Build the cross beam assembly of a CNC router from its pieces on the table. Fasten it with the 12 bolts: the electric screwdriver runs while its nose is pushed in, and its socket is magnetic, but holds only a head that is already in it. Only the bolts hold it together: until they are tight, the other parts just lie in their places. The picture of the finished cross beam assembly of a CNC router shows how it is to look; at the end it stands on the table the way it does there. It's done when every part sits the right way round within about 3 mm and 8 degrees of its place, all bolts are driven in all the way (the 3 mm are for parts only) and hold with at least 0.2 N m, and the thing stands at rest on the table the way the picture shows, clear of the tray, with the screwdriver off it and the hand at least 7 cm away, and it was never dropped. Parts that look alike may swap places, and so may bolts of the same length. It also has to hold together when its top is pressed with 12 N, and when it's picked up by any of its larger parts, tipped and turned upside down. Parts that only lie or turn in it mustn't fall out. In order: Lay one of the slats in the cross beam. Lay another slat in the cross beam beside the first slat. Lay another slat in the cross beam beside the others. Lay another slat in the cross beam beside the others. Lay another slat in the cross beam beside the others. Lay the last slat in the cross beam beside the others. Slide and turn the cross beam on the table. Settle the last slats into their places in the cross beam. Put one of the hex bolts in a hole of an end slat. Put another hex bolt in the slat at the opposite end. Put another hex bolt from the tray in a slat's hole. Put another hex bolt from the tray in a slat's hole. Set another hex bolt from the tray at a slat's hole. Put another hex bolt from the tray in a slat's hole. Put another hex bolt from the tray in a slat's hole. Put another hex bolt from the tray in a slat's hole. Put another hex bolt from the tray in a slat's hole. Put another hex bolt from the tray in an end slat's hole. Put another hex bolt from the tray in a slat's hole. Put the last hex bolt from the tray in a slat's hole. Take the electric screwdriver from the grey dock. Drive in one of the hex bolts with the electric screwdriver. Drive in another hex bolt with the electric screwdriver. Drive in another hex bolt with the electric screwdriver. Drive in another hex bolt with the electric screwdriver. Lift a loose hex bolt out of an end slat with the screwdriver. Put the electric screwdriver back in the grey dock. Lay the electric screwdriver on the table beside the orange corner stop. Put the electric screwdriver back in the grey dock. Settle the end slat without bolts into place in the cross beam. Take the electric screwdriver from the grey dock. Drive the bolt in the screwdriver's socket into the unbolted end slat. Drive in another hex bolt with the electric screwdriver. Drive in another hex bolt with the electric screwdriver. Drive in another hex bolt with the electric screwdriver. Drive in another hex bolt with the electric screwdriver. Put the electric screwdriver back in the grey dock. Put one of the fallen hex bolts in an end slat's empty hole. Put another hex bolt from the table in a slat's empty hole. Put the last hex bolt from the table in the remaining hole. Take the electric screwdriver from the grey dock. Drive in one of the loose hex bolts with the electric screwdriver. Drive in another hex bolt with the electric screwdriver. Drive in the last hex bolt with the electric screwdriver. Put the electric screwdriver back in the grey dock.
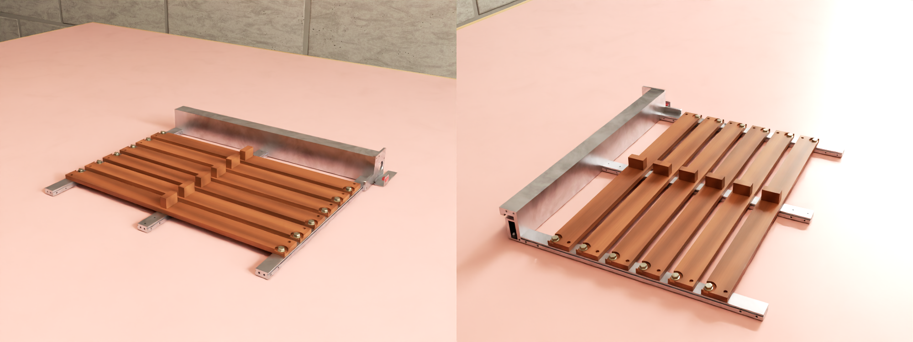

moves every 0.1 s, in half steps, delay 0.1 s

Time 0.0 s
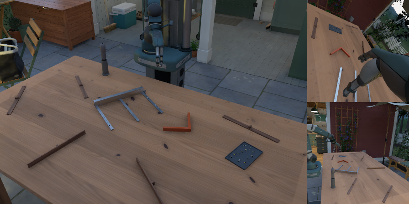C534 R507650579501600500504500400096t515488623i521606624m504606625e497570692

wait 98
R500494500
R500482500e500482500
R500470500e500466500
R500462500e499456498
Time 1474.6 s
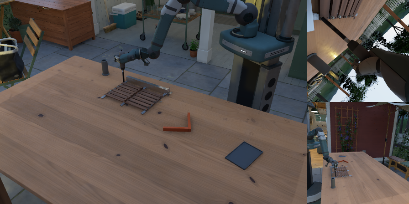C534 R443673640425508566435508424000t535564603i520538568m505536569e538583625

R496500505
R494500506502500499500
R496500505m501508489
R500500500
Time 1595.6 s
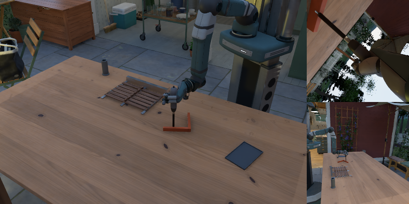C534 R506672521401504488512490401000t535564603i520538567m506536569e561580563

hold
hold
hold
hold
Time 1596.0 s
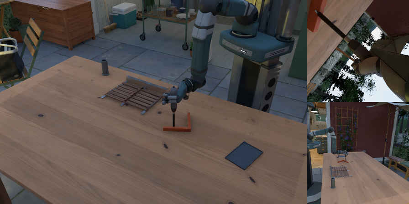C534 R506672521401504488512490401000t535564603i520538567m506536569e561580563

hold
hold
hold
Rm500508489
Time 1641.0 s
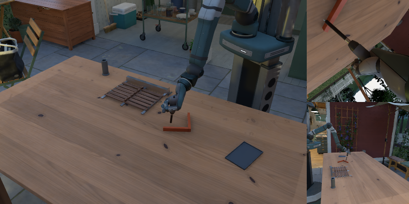C534 R505672506404519480526545415000t535564602i520538568m506536569e570564565

R502490563465516503500
R504492562468514504500
R505494556474512503500
R505496543481508503500i501507489
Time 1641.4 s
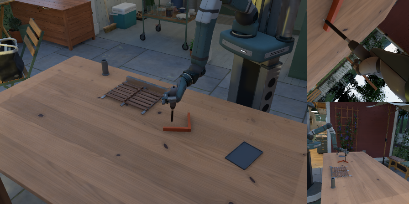C534 R506669520402513488515522404000t535564602i520538568m506536569e567566567

R502498521
R499498507498502501500
hold
hold
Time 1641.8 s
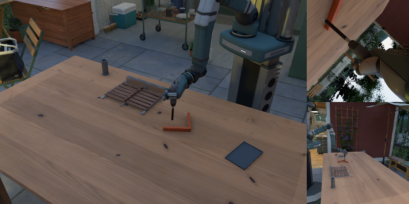C534 R506669525401511490511514402000t535564602i520538567m506536569e565568568

R498500501
hold
R500498500499500498500i500507490
Rm499509490
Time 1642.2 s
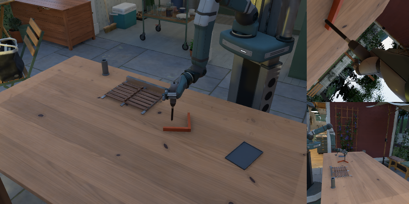C534 R506669526401510490511514402000t535564602i520538567m506536569e564568568

hold
hold
hold
hold
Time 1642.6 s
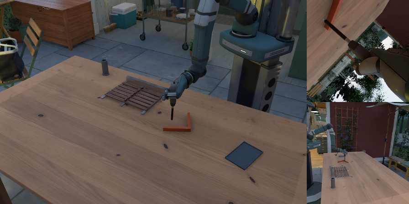C534 R506669525401511490511514402000t535564602i520538567m505536569e564568568

Rm501508490
hold
hold
hold
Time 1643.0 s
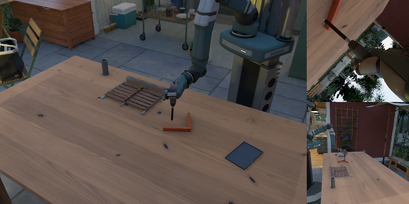C534 R506669525401511490511514402000t535564602i520538567m505536569e564568568

hold
hold
hold
hold
hold
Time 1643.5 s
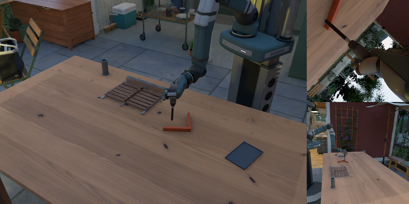C534 R506669525401511490511514402000t535564602i520538567m505536569e564568568

hold
hold
hold
hold
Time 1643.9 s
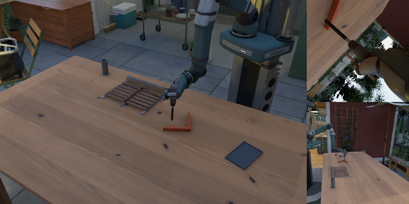C534 R506669525401511490511514402000t535564602i520538567m505536569e564568568

hold
hold
hold
hold
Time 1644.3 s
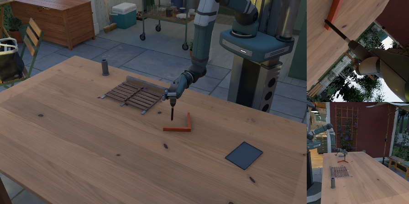C534 R506669525401511490511514402000t535564602i520538567m505536569e564568568

hold
hold
hold
hold
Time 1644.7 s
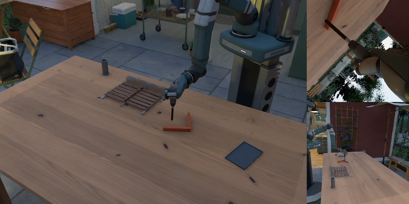C534 R506669525401511490511514402000t535564602i520538567m505536569e564568568

hold
hold
hold
hold
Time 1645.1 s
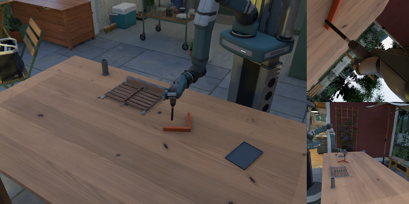C534 R506669525401511490511514402000t535564602i520538567m505536569e564568568

hold
hold
hold
hold
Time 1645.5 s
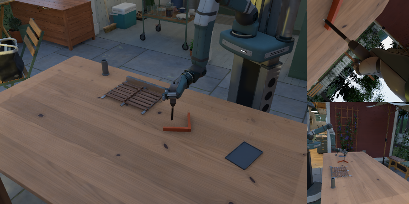C534 R506669525401511490511514402000t535564602i520538567m505536569e564568568

hold
hold
hold
hold
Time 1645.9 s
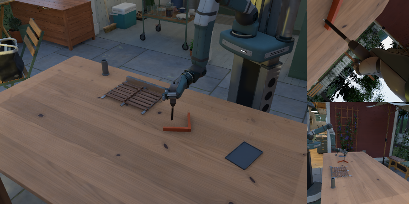C534 R506669525401511490511514402000t535564602i520538567m505536569e564568568

hold
hold
hold
hold
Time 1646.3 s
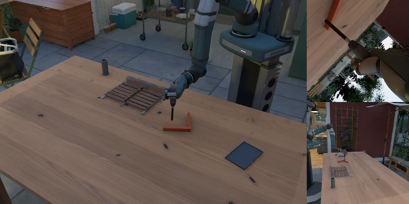C534 R506669525401511490511514402000t535564602i520538567m505536569e564568568

hold
hold
hold
hold
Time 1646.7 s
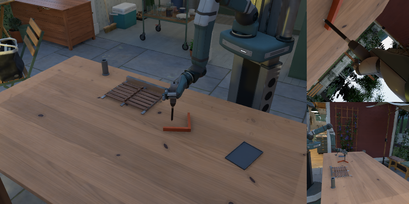C534 R506669525401511490511514402000t535564602i520538567m505536569e564568568

hold
R503500501
R512510501504496507500
R522522499509494516500
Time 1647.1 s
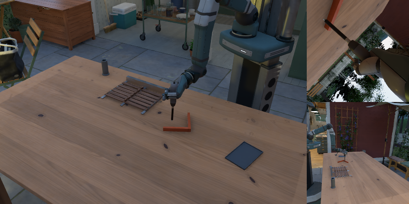C534 R506669526401510490511514402000t535564602i520538567m505536569e564568568

R520526499507494512500
R510520501503498505500
R502510504i501507490
R501504502
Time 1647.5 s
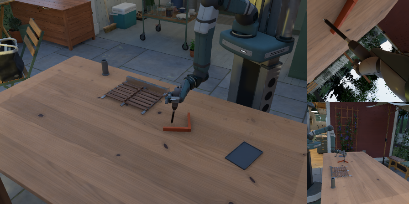C534 R510674526401502488513519403000t535564602i520538567m505536569e563574565

hold
hold
hold
Ri500507490
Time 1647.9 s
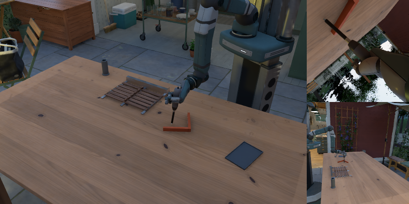C534 R510674526401502487513519403000t535564602i520538567m506536569e563575564

hold
hold
hold
R500500500
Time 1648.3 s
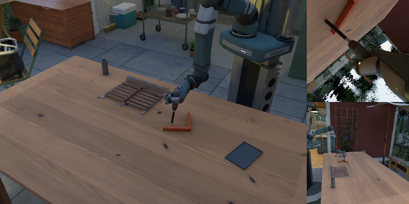C534 R510674526401502487513519403000t535564602i520538567m506536569e563575565

R500502500
R500502500502500499500
R500502500
R500502500
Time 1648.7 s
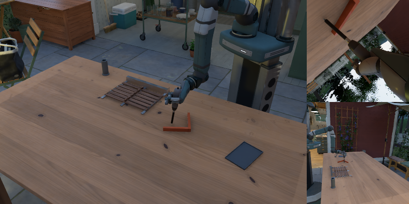C534 R509675526401502487513520403000t535564602i520538567m506536569e563575564

hold
hold
hold
hold
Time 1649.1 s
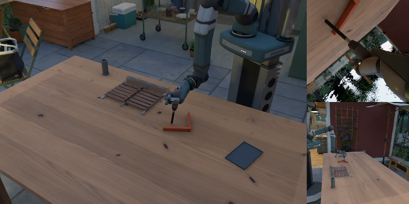C534 R509675526401503488513520403000t535564602i520538567m506536569e563575564

hold
hold
hold
Rm500509490
